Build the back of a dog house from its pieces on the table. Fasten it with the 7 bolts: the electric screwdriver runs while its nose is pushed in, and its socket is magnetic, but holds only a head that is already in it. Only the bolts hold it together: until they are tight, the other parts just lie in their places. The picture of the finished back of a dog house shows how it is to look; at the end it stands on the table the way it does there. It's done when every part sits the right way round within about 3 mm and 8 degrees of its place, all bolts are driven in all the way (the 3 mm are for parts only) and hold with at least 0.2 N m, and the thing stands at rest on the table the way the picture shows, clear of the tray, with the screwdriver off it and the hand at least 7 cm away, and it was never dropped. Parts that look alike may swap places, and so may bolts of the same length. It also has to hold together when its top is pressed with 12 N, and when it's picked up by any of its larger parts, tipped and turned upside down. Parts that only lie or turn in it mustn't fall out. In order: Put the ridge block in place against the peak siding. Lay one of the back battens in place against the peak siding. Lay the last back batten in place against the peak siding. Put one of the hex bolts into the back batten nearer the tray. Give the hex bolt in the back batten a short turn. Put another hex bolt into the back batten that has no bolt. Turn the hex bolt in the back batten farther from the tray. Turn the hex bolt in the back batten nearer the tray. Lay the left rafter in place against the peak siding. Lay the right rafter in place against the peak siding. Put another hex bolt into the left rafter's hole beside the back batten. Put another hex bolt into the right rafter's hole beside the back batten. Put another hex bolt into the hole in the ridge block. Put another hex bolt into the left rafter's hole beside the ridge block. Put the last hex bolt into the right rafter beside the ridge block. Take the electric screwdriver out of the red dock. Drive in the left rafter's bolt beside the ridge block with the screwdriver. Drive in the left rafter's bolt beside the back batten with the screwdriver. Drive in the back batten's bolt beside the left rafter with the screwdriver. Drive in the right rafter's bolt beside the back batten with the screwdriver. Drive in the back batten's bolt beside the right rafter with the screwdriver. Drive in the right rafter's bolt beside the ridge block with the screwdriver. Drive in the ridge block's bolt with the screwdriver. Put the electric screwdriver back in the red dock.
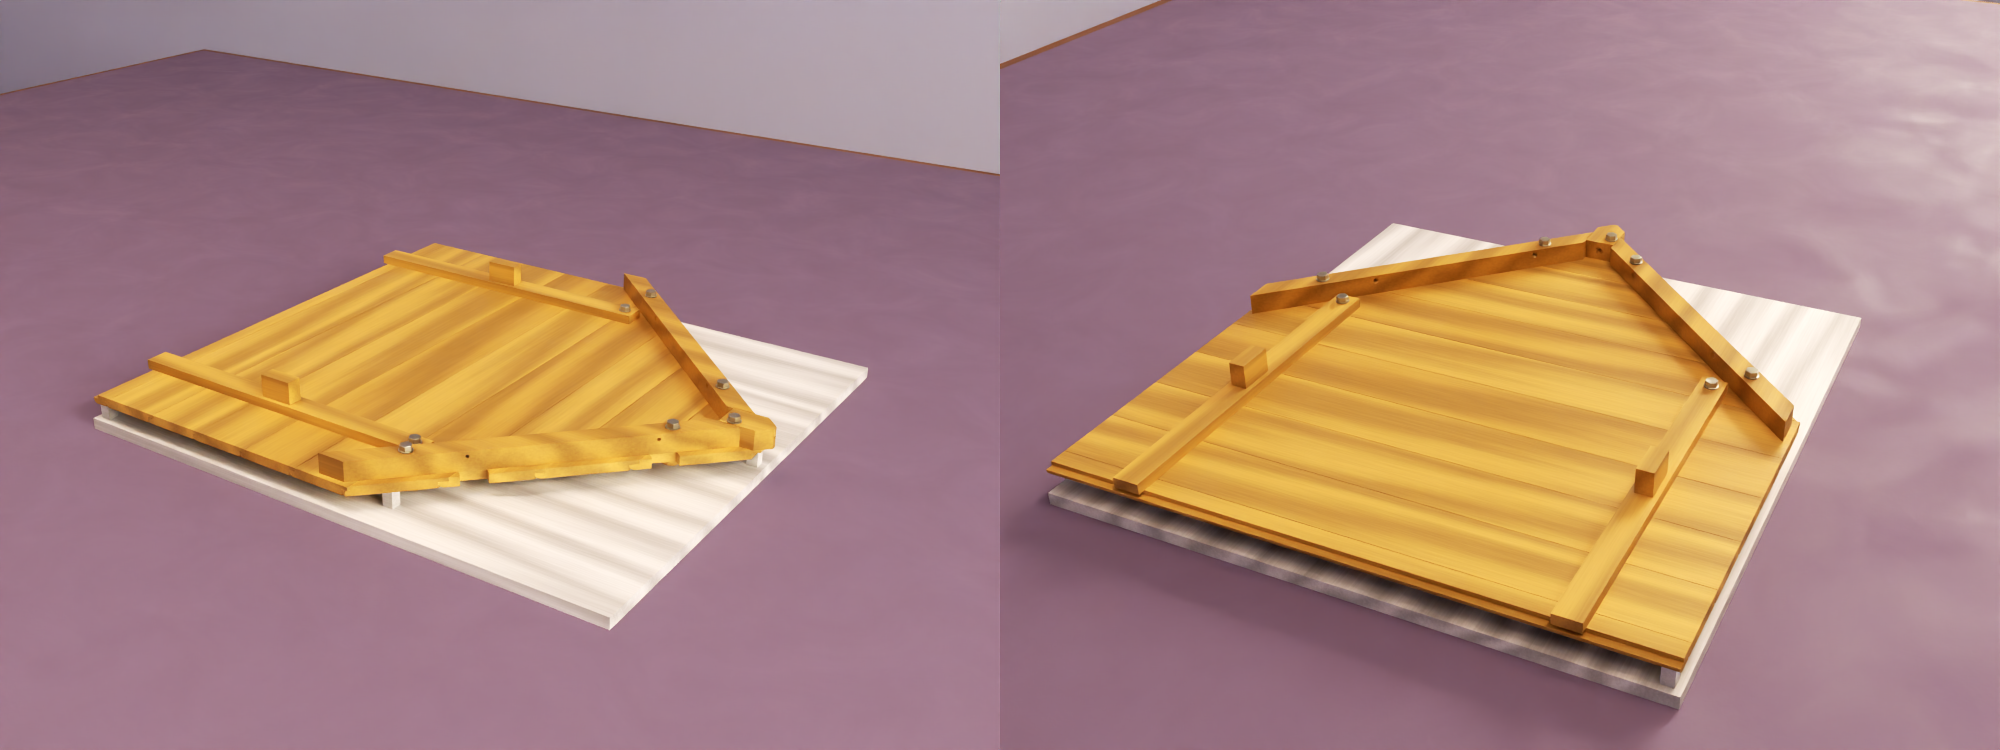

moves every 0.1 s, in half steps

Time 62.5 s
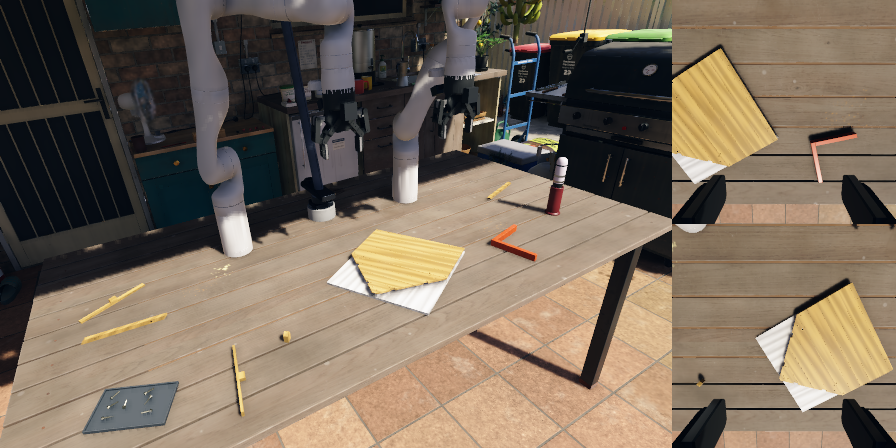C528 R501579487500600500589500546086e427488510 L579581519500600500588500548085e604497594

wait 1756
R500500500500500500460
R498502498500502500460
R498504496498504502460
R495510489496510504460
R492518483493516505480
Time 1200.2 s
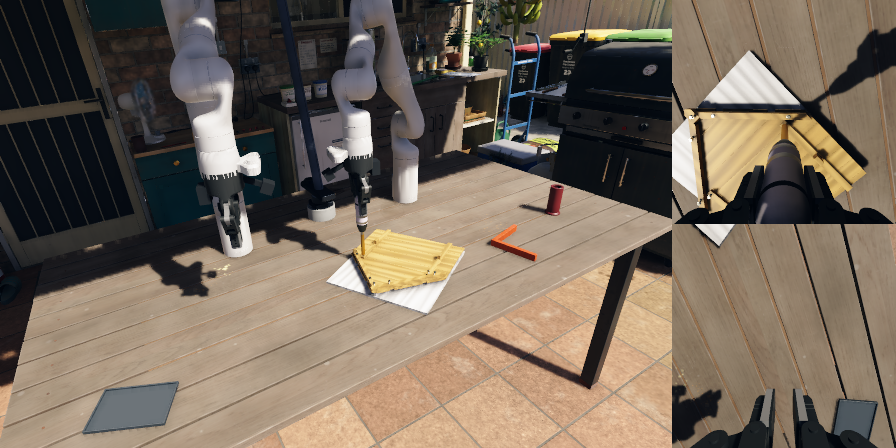C528 R444604431500600500514500401014e421490500 L511619494501600499476501597032e527500561

hold
hold
hold
hold
hold
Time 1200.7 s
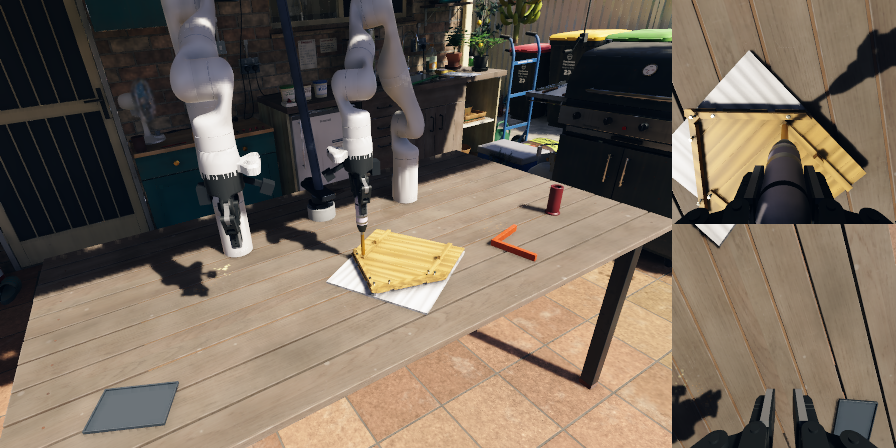C528 R444604431500600500514500401014e421490500 L512619494501600499476501597032e527500561

hold
hold
hold
hold
hold
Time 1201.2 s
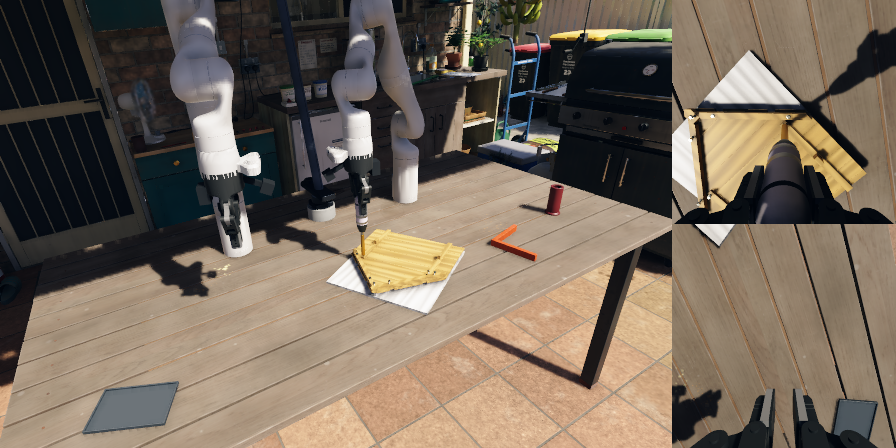C528 R444604431500600500514500401014e421490500 L511619494501600499476501597032e527500561

hold
hold
hold
hold
hold
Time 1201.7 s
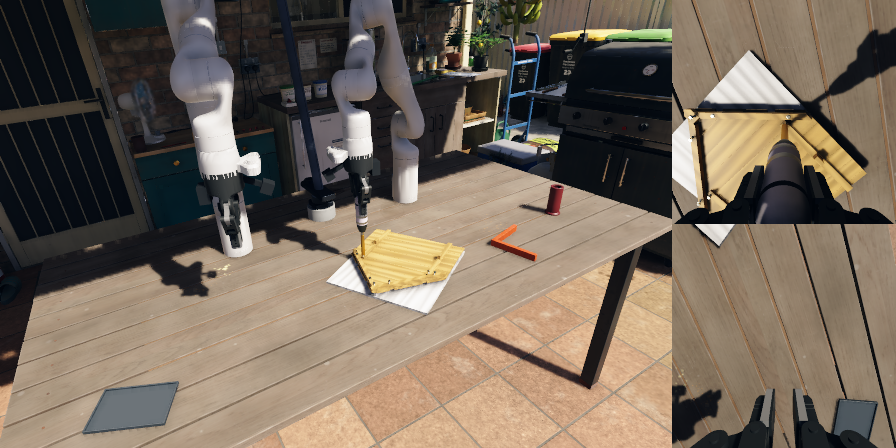C528 R444604431500600500514500401014e421490500 L512619494501600499476501597032e527500561

hold
hold
hold
hold
hold
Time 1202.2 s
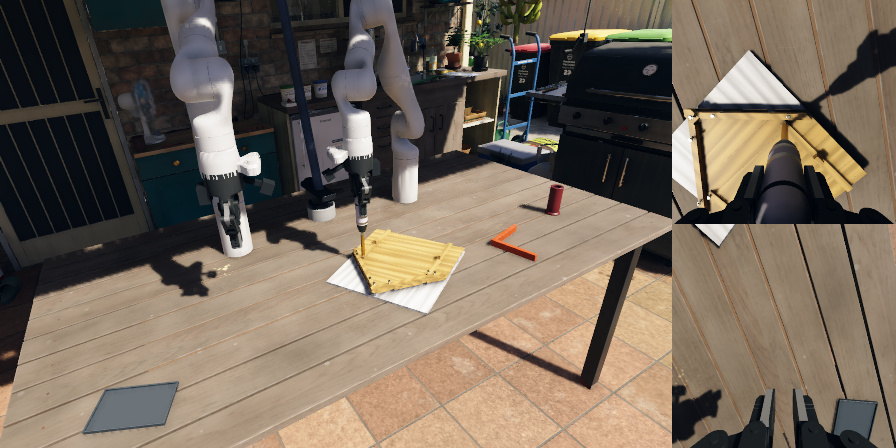C528 R444604431500600500514500401014e421490500 L512619494501600499476501597032e527500560

hold
hold
hold
hold
hold
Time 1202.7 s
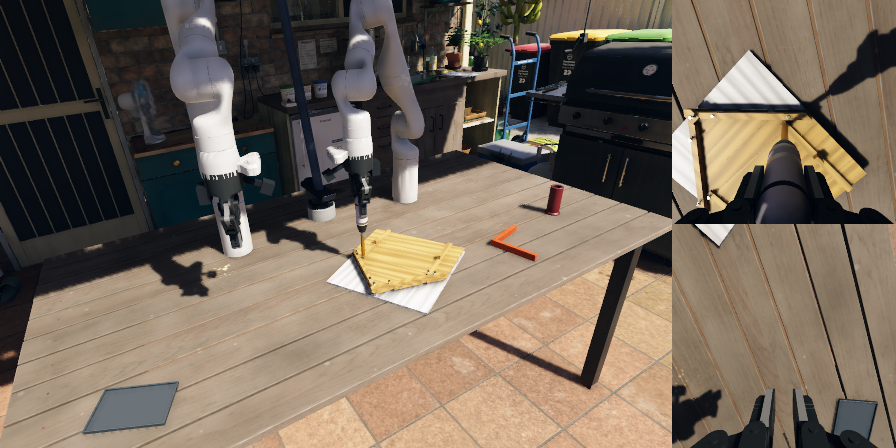C528 R444604431500600500514500401014e421490500 L512620494501600499476501597032e527500560

hold
hold
hold
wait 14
L500508500
hold
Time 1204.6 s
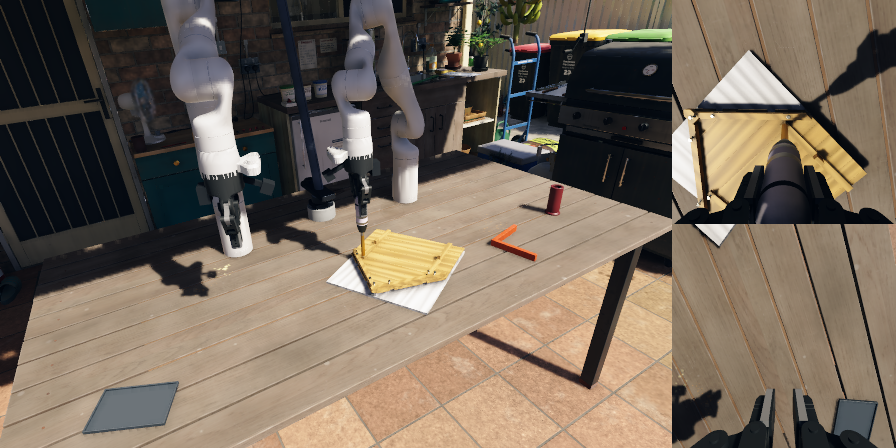C528 R444604431500600500514500401014e421490500 L512620494501600499477501597032e527500560

L502510502
hold
hold
L500508500
L500510502
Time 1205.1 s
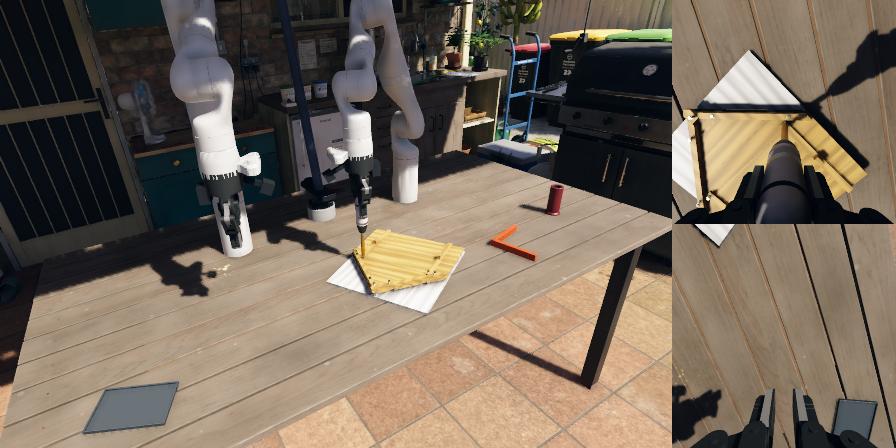C528 R444604431500600500514500401014e421490500 L512620494501600499477501597032e527500560

hold
hold
hold
hold
L500510500
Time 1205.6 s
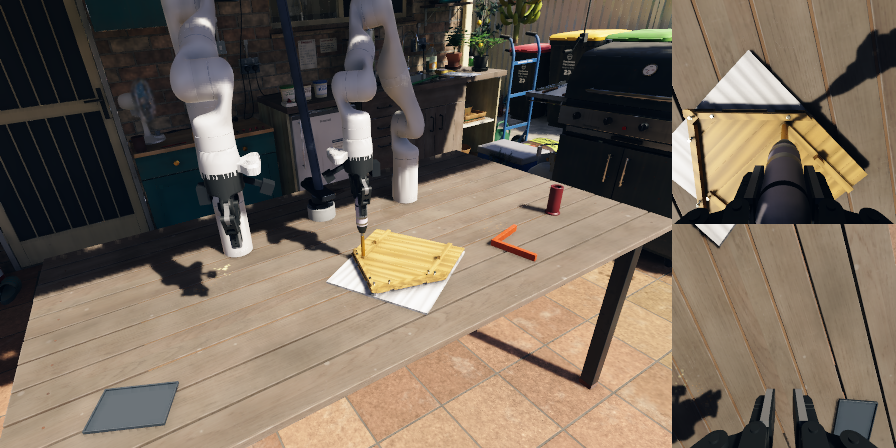C528 R444604431500600500514500401014e421490500 L511620494501600499476501597032e527500560

hold
hold
hold
hold
hold
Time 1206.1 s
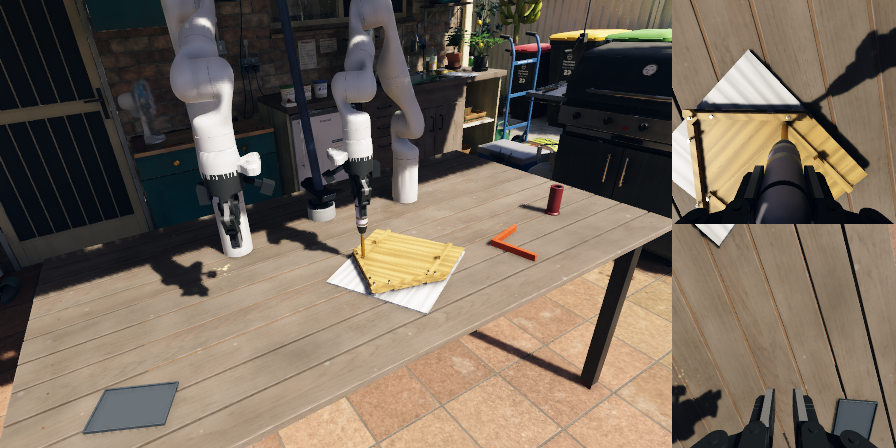C528 R444604431500600500514500401014e421490500 L511620494501600499476501597032e527500560

hold
hold
hold
L502510502
hold
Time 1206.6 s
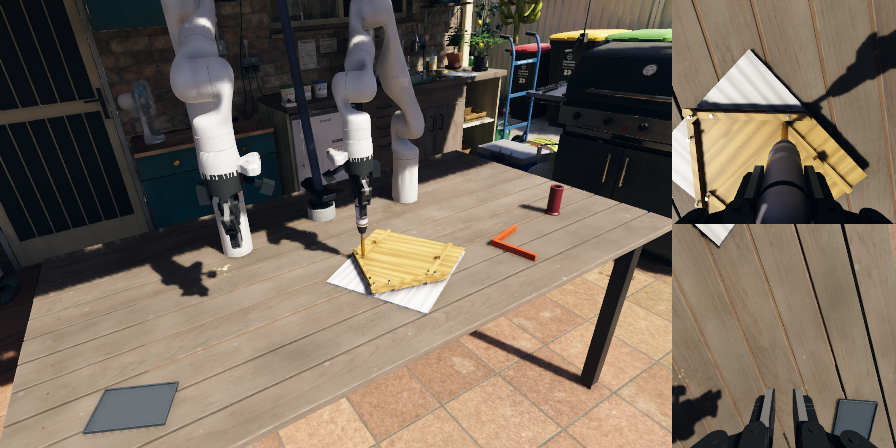C528 R444604431500600500514500401014e421490500 L512621494501600499476501597032e527500560

hold
hold
hold
hold
hold
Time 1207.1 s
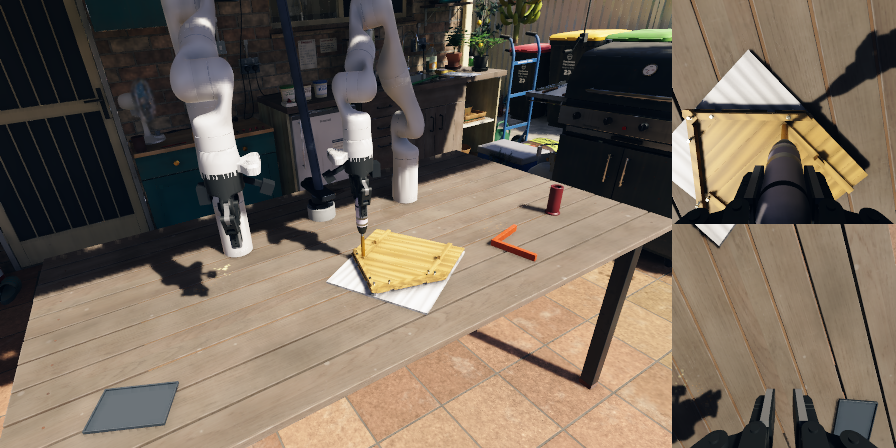C528 R444604431500600500514500401014e421490500 L512621494501600499476501597032e527500560

hold
L500510502
hold
hold
hold
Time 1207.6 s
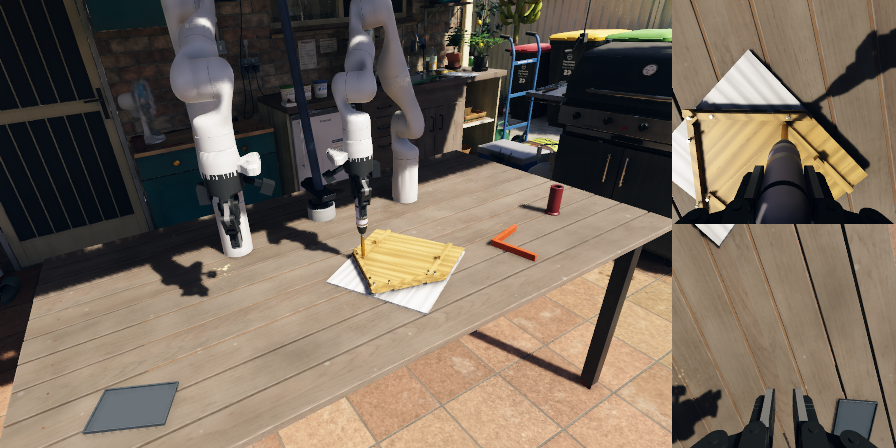C528 R444604431500600500514500401014e421490500 L511621494501600499476501597032e527500560

hold
hold
hold
hold
hold
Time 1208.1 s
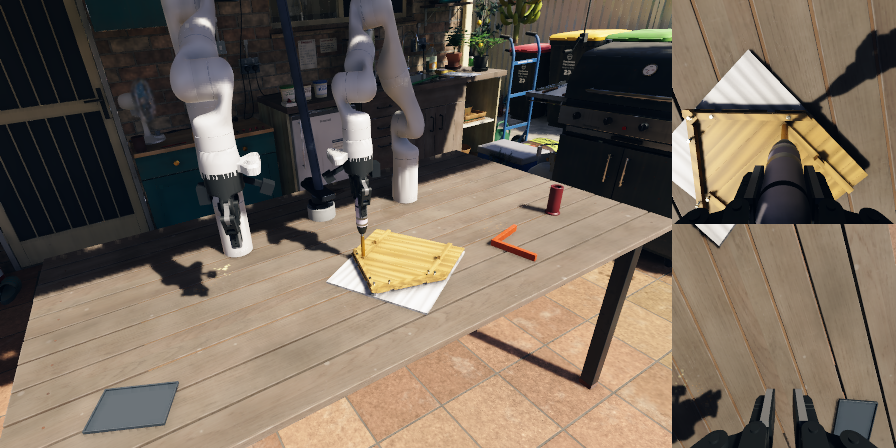C528 R444604431500600500514500401014e421490500 L511621494501600499476501597032e527500560

hold
hold
hold
hold
hold
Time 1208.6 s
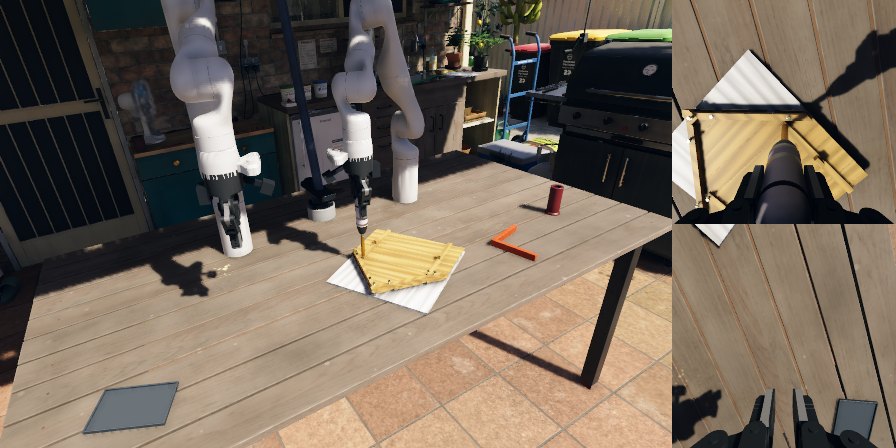C528 R444604431500600500514500401014e421490500 L511621494501600499476501597032e527500560

hold
hold
hold
hold
hold
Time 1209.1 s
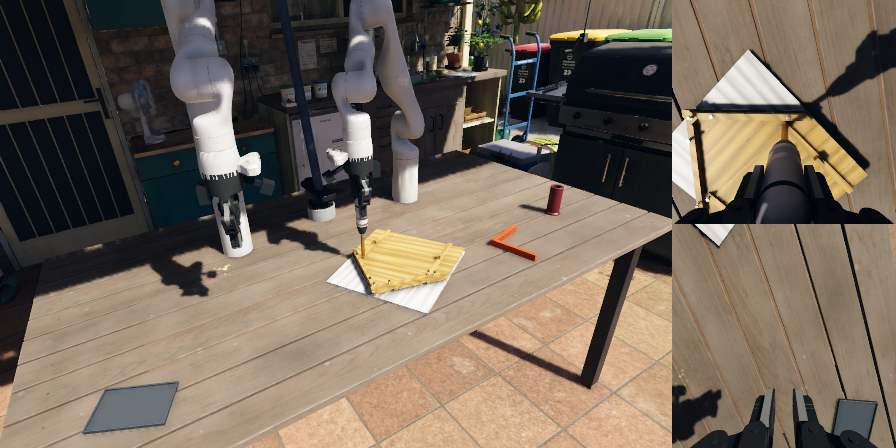C528 R444604431500600500514500401014e421490500 L511621494501600499476501597032e527500560

hold
hold
hold
hold
hold
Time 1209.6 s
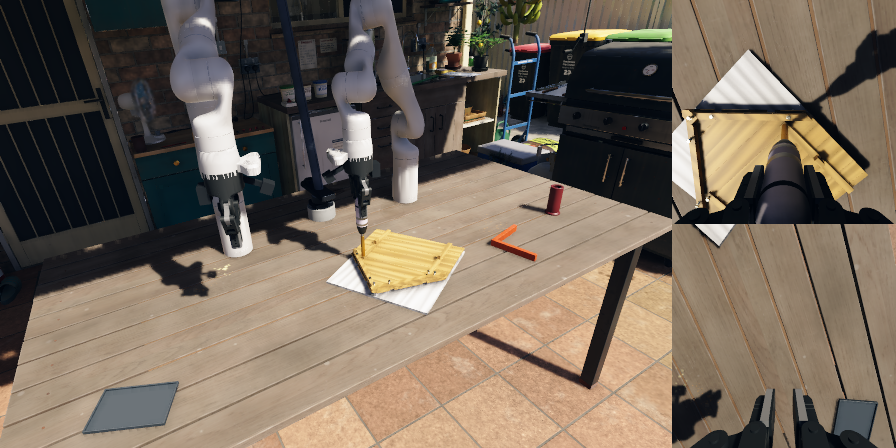C528 R444604431500600500514500401014e421490500 L511621494501600499476501597032e527500560

hold
hold
hold
hold
hold
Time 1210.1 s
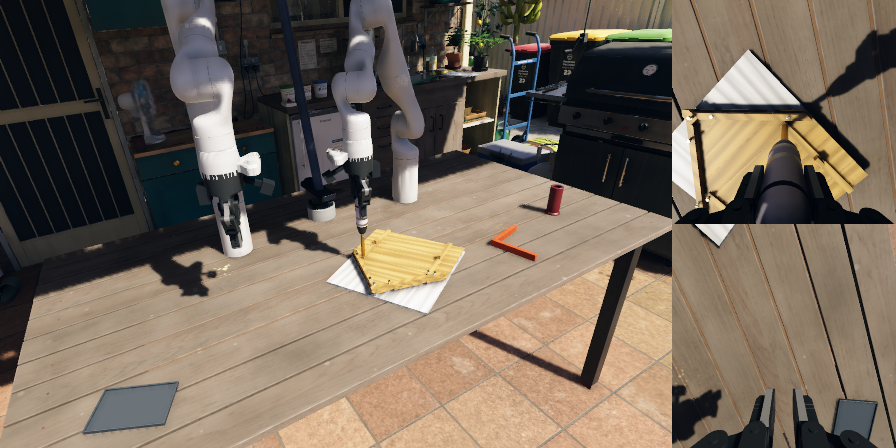C528 R444604431500600500514500401014e421490500 L511621494501600499476501597032e527500560

hold
hold
hold
hold
hold
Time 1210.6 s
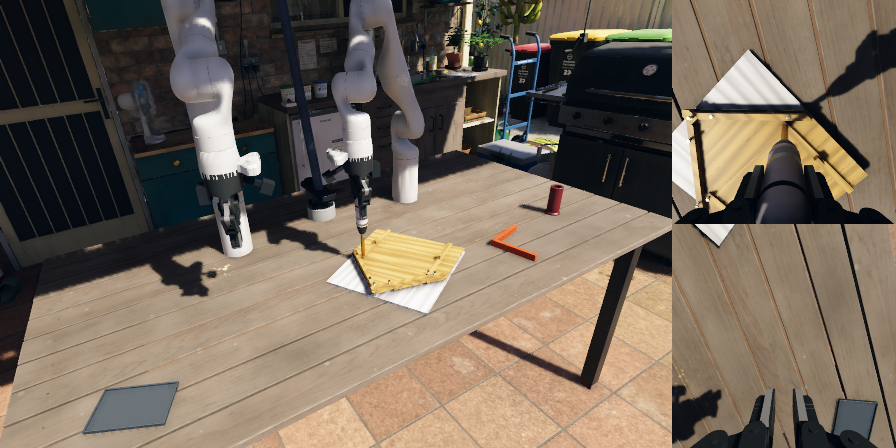C528 R444604431500600500514500401014e421490500 L511621494501600499476501597032e527500560

hold
hold
hold
hold
hold
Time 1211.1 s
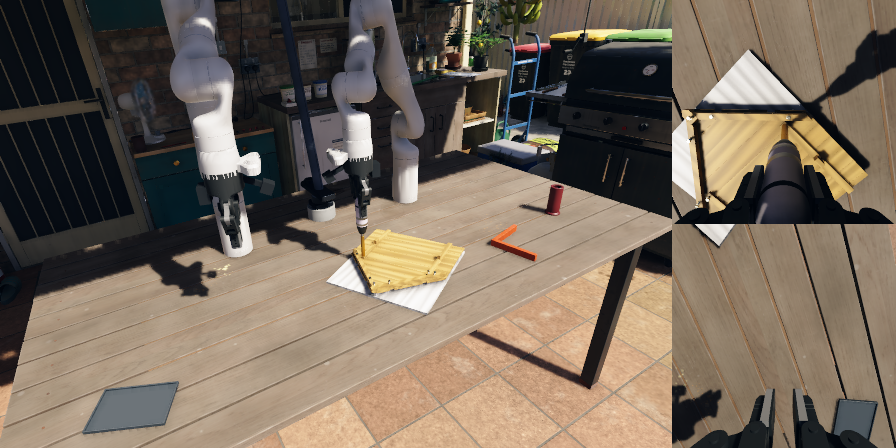C528 R444604431500600500514500401014e421490500 L511621494501600499476501597032e527500560

hold
hold
hold
hold
hold
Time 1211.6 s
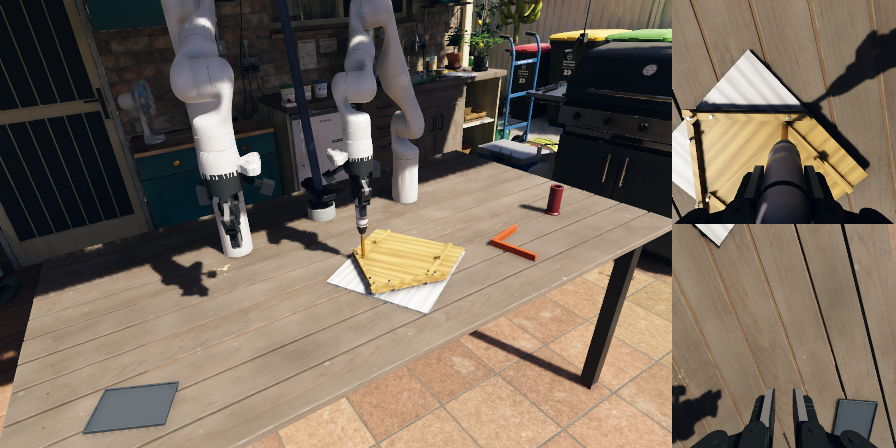C528 R444604431500600500514500401014e421490500 L511621494501600499476501597032e527500560

hold
hold
hold
hold
hold
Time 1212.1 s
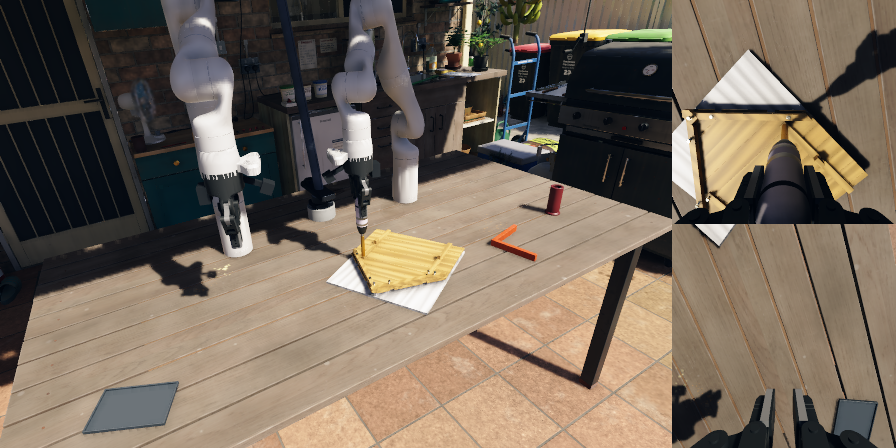C528 R444604431500600500514500401014e421490500 L511621494501600499476501597032e527500560

hold
hold
hold
hold
hold
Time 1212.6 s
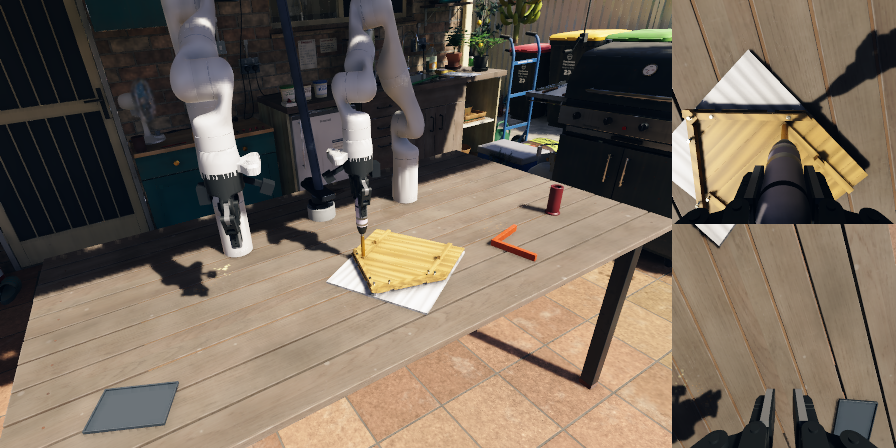C528 R444604431500600500514500401014e421490500 L511621494501600499476501597032e527500560

hold
hold
hold
hold
hold
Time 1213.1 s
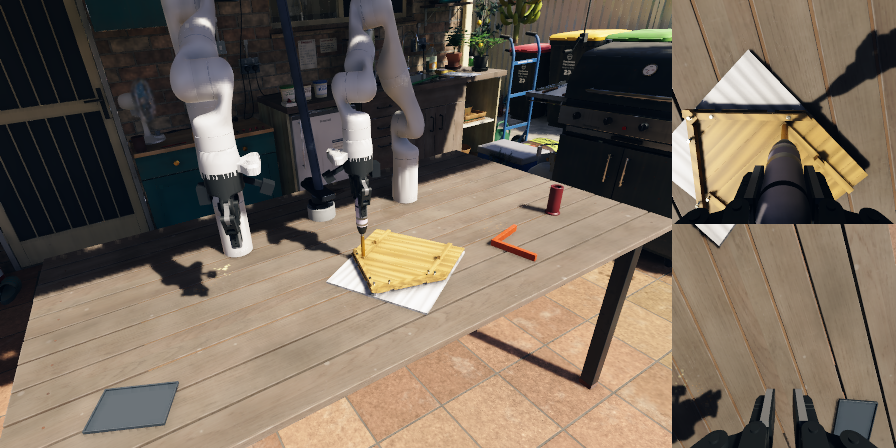C528 R444604431500600500514500401014e421490500 L511621494501600499476501597032e527500560

L500506500
L500500498502500500500
L503498494504500502500
L507500489510500505500
L510502483513500507500
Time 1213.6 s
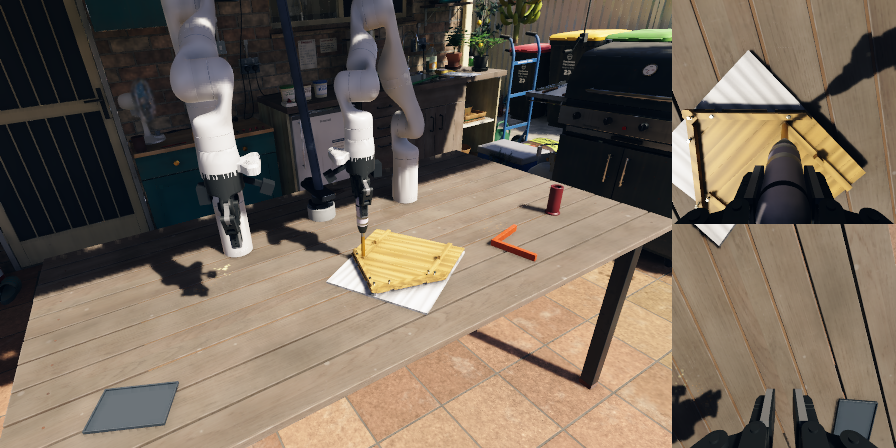C528 R444604431500600500514500401014e421490500 L512620492499600503476497597032e528502557

L512502477517500510500
L515504475521500510500
L515506471523500511500e510544427
L515508471521500512500
L515508473521500512500
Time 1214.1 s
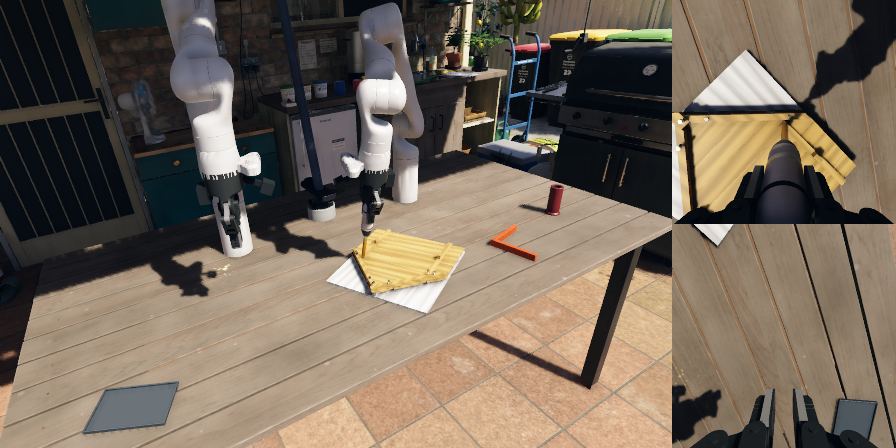C528 R444604431500600500514500401014e421490500 L516621485488597523478475594032e532512539

L512508477517500510500
L508506483513500507500
L505500487510500505500
L503494494
L500484498
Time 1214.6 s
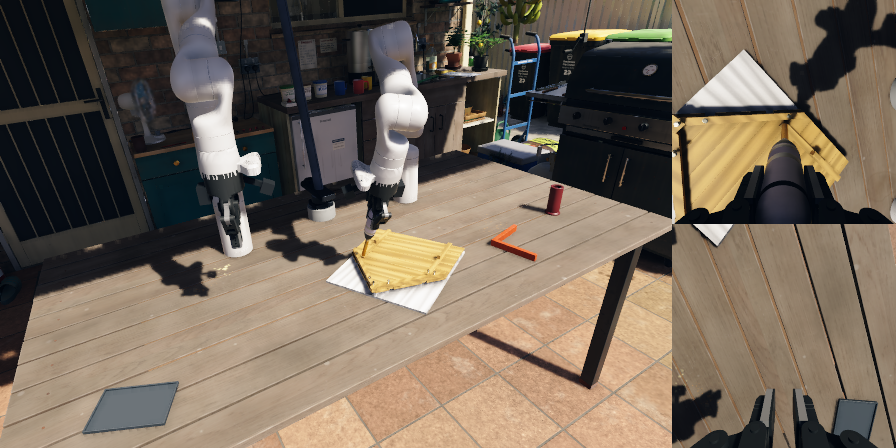C528 R444604431499600500514500401014e421490500 L518622481482592534480463591032e536520528

L500470498
L504468496500498498500
L513474491496492496500
L525484489495486493500
L538490484493478493500
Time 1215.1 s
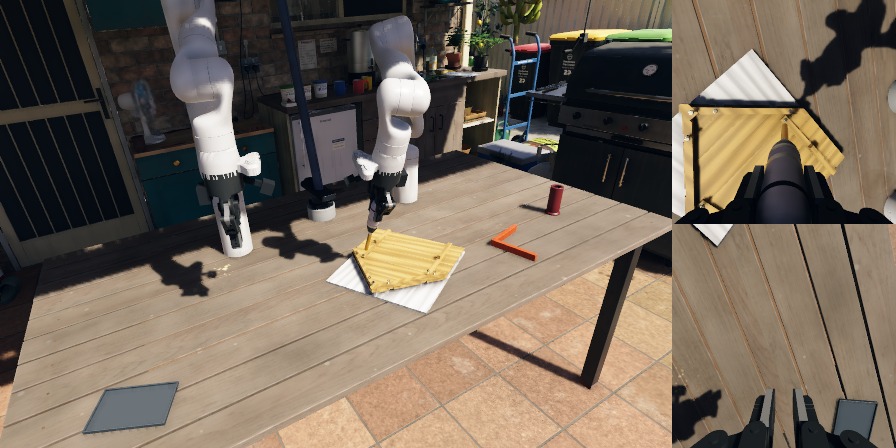C528 R444604431500600500514500401014e421490500 L520616480483593532476465590032e537518530

L548492479491472491500
L555492476489468487500
L555492476490468485500e496484518
L555490472487468487500
L555492474489468487500
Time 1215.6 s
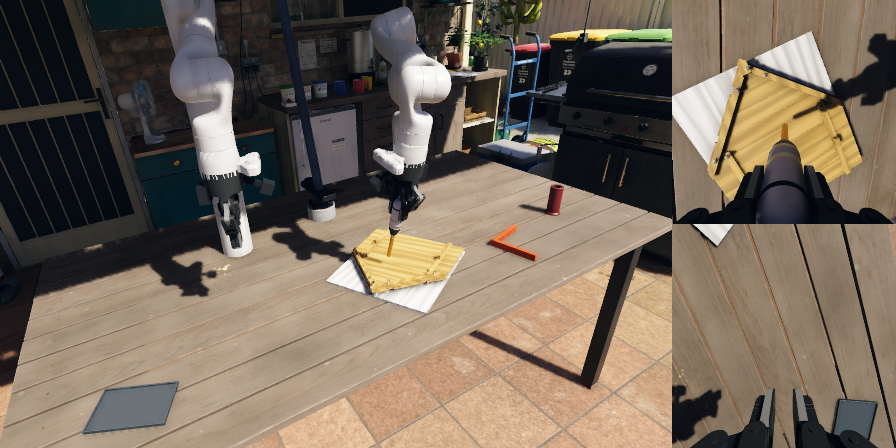C528 R444604431500600500514500401014e421490500 L535614474487598517446478581032e538513535

L557492476489466487500
L557492478487466487500
L557492476488468485500
L553492477490470485500
L546494481491474487500
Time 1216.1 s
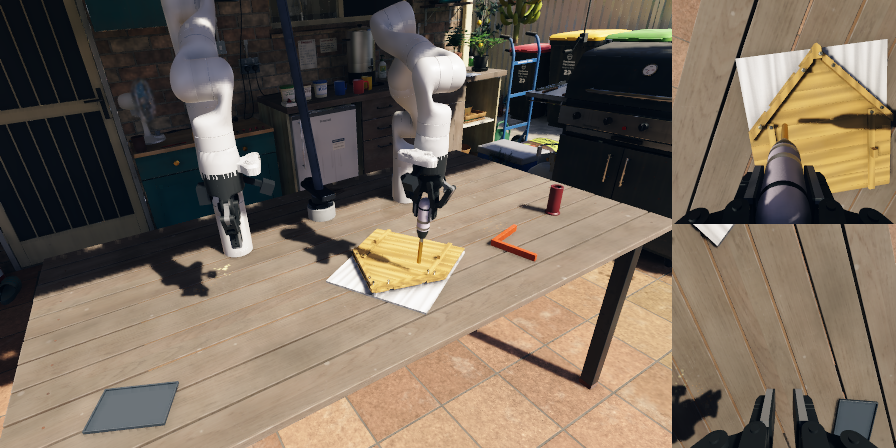C528 R444604431500600500514500401014e421490500 L550613467496600505422494562032e538511538

L538496484493478491500
L525496489495486493500
L513500493496492496500
L504502498
L502502500
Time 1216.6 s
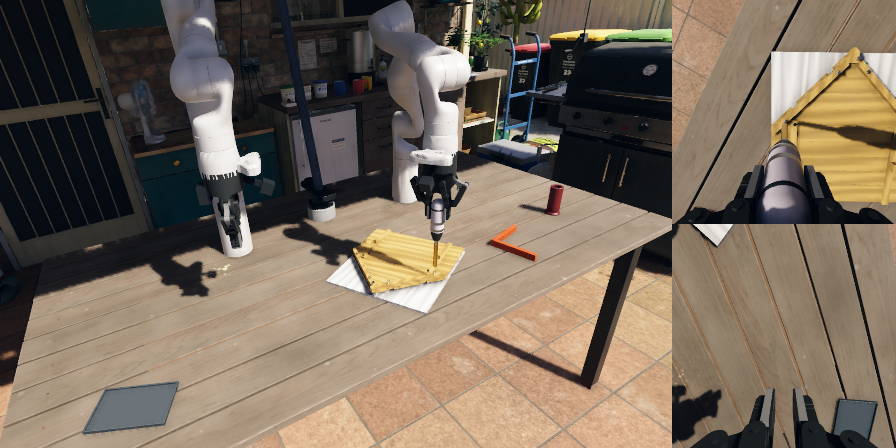C528 R444604431500600500514500401014e421490500 L556613465501600500415501552032e538511538

hold
hold
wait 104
L498502498
L498506498
L498508498
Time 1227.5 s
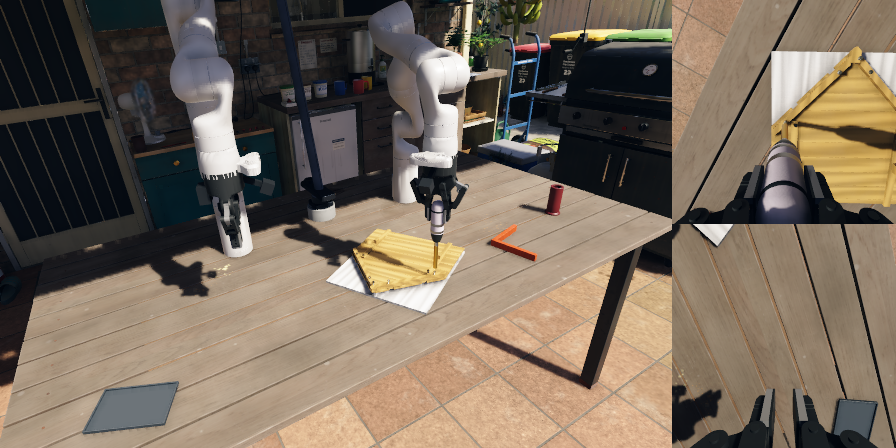C528 R444604431500600500514500401014e421490500 L556614465501600500415501552032e538511538

L498506498
L498506498
hold
L500502500
L500502500
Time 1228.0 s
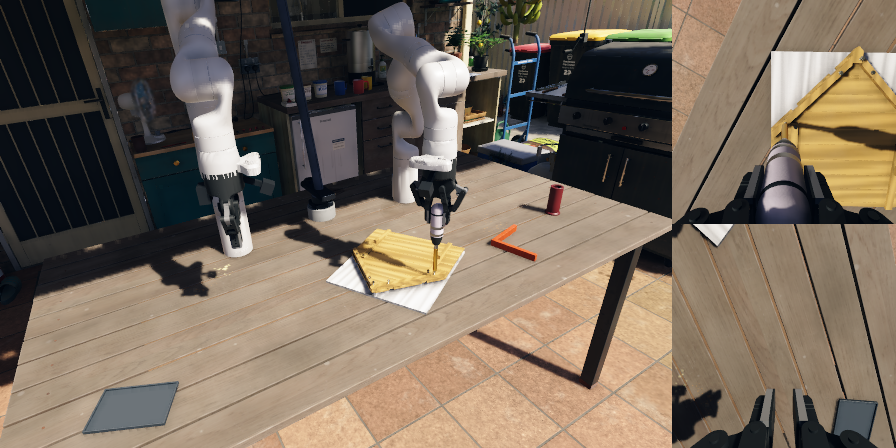C528 R444604431500600500514500401014e421490500 L556616464501600500415501552032e537511537

L500502500e492502499
L498502500
L498502500
L500502500
L500502500
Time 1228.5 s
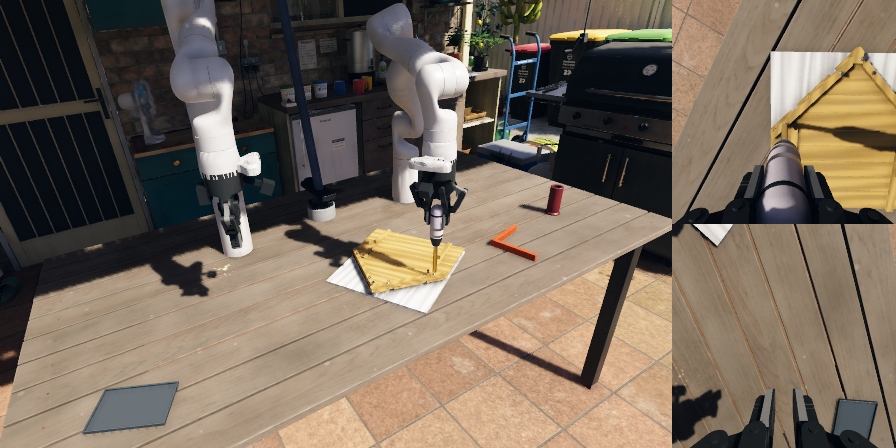C528 R444604431500600500514500401014e421490500 L555616464501600500415501552032e536512537

L500504500
hold
L498504500
hold
hold
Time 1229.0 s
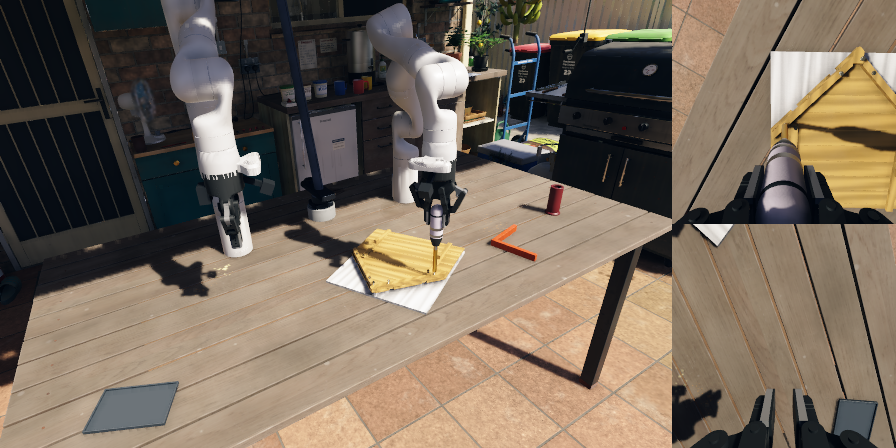C528 R444604431500600500514500401014e421490500 L555616464501600500415501552032e536512536

hold
hold
hold
hold
hold
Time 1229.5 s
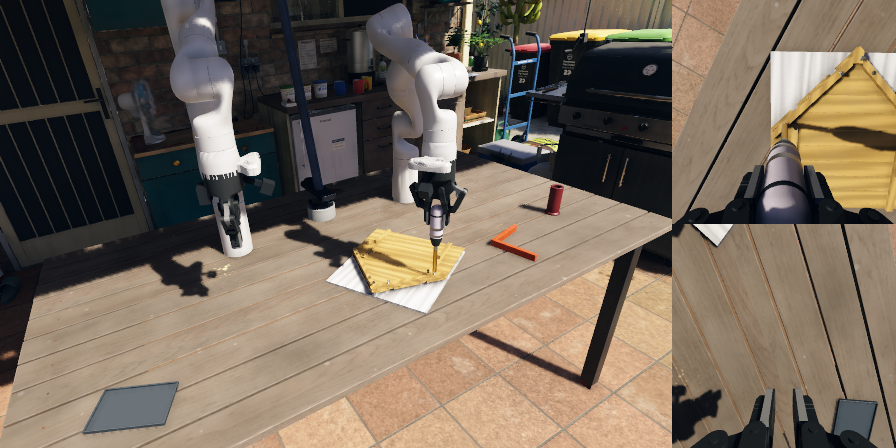C528 R444604431500600500514500401014e421490500 L555616464501600500415501552032e536512536

hold
hold
hold
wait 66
L500506500
L500510500
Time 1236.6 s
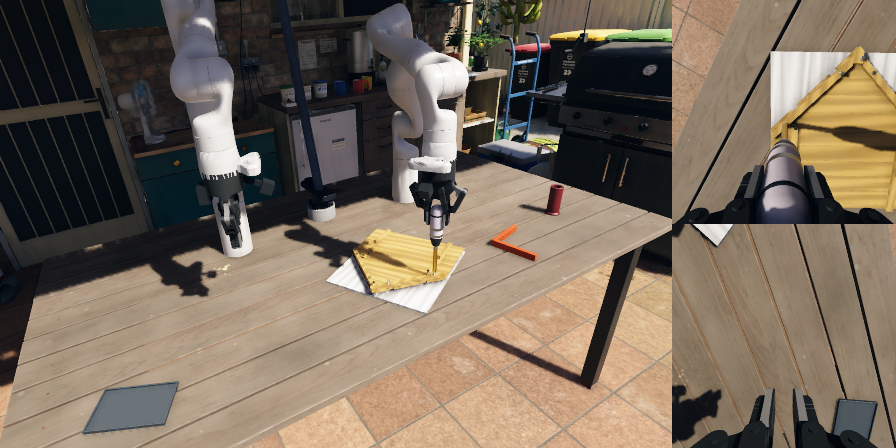C528 R444604431500600500514500401014e421490500 L555616464501600500415501552032e536512536

L500512500
L498514500
L498514502
L498516504
hold
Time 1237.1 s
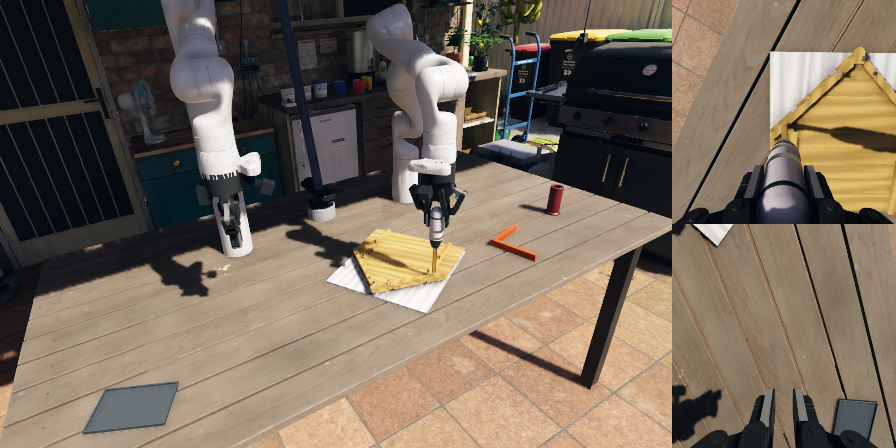C528 R444604431500600500514500401014e421490500 L555618464501600500415501552032e536512536

hold
hold
L500512502
hold
hold
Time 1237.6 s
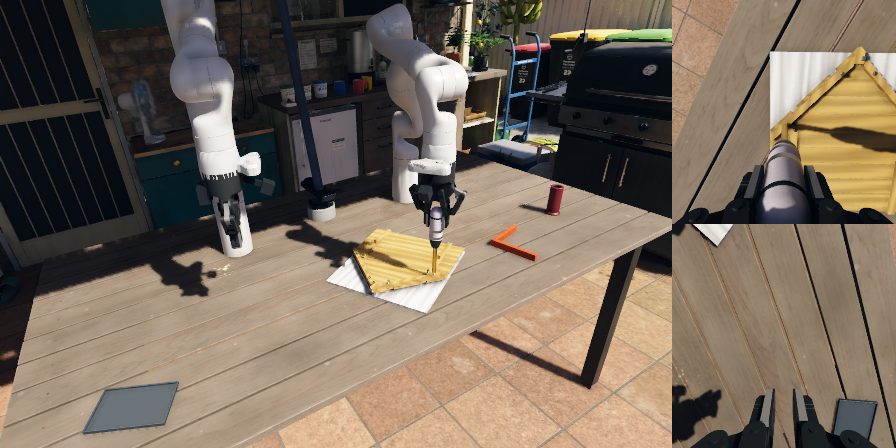C528 R444604431500600500514500401014e421490500 L555618464501600500415501552032e536512536

hold
hold
hold
hold
hold
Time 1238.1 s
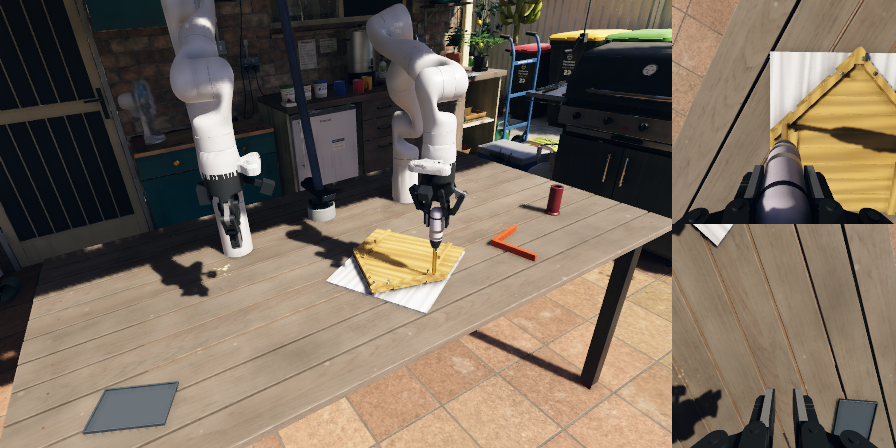C528 R444604431500600500514500401014e421490500 L555618464501600500415501552032e536512536

hold
hold
hold
hold
hold
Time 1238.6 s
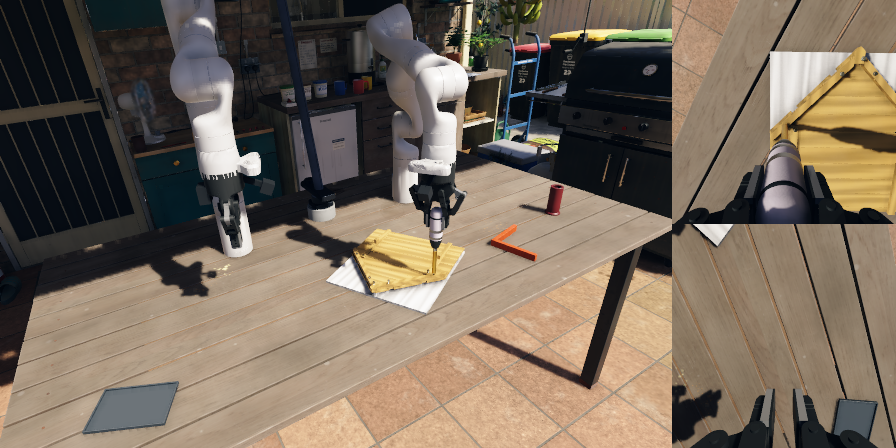C528 R444604431500600500514500401014e421490500 L555618464501600500415501552032e536512536

hold
hold
L500510502
hold
hold
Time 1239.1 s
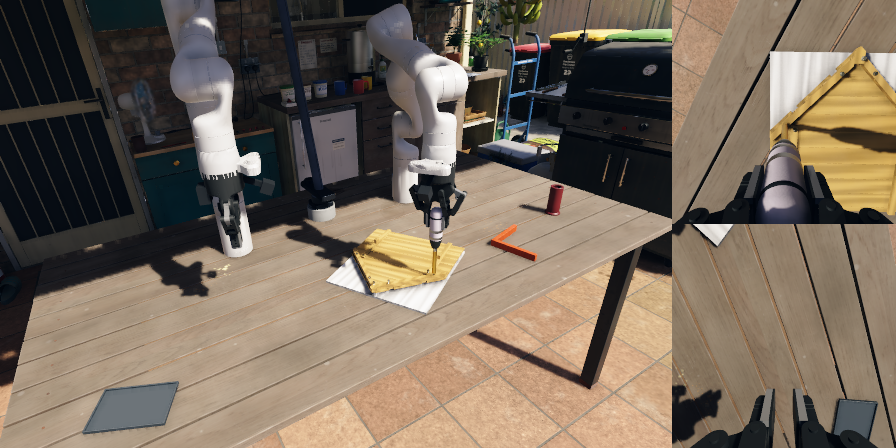C528 R444604431500600500514500401014e421490500 L555618464501600500415501552032e536512536

hold
hold
hold
hold
hold
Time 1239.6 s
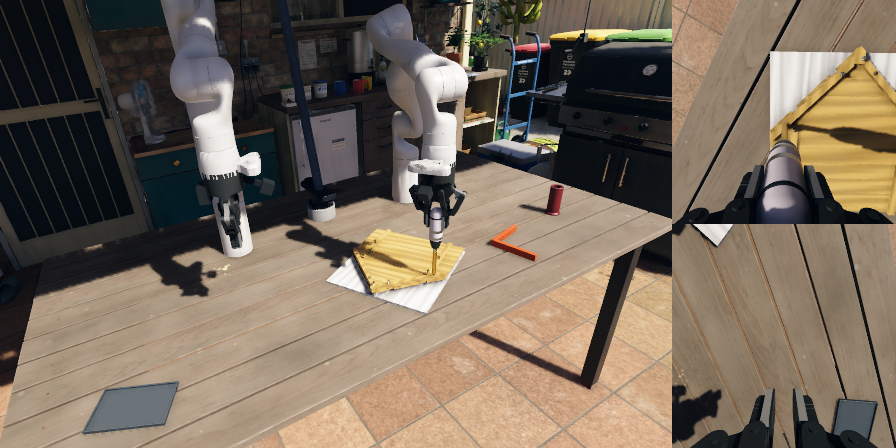C528 R444604431500600500514500401014e421490500 L555618464501600500415501552032e536512536

hold
hold
hold
hold
hold
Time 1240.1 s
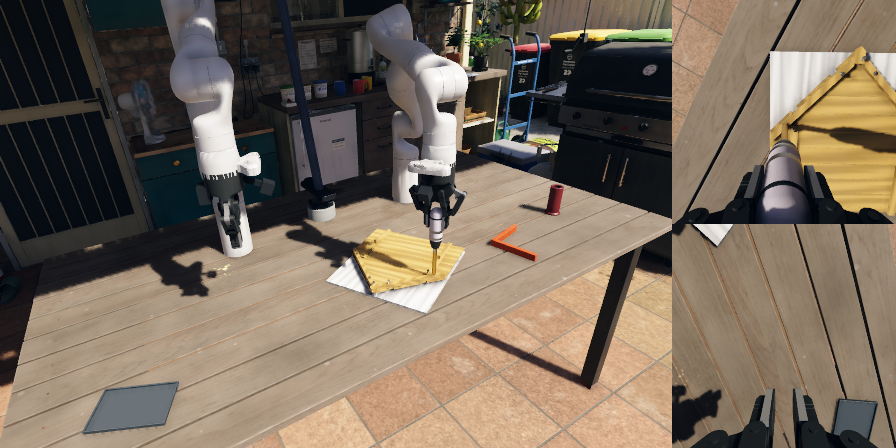C528 R444604431500600500514500401014e421490500 L555618464501600500415501552032e536512536

hold
hold
hold
hold
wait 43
L500510502
